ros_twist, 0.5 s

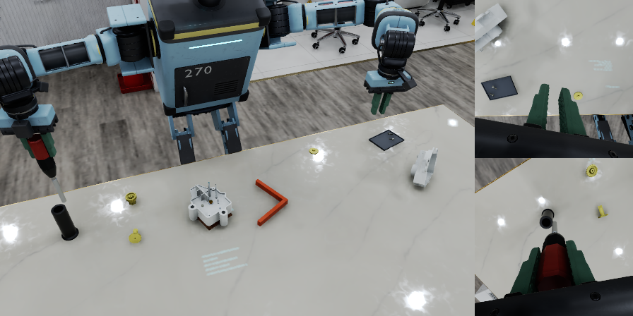R 412 -524 317, -1 1 -100, 24 97 0, 33. L 477 410 269, 0 0 -100, -24 -97 0, 15. Camera 1219 -309 910, -70 25 -67, 34 94 0

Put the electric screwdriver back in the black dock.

right_twist: {linear: {x: -0.010, y: -0.043, z: -0.017}, angular: {x: 0.00, y: 0.00, z: -0.06}}
right_gripper: {position: 0.020}
left_twist: {linear: {x: 0.000, y: 0.000, z: 0.000}, angular: {x: 0.00, y: 0.00, z: 0.00}}
left_gripper: {position: 0.015}
